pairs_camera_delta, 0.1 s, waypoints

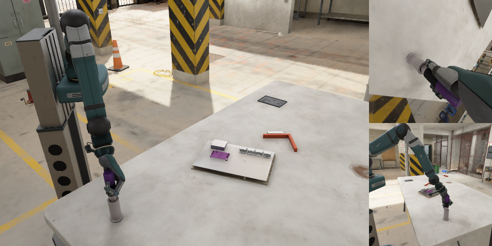R -260 243 1002, -30 86 -42, 84 45 31, 0, tips 71 93 78, 22 44 83, 5 40 72. Base. Camera 815, -4 -88 -48

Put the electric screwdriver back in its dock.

position x=+1 y=-1 z=+0 rotation rx=-0.1 ry=+0.2 rz=+0.1 thumb thumb_x=+10 thumb_y=-23 thumb_z=+15 index index_x=+0 index_y=+8 index_z=+16 middle middle_x=+0 middle_y=+4 middle_z=+9 | base forward=+0 left=+0 turn_left=+0.0
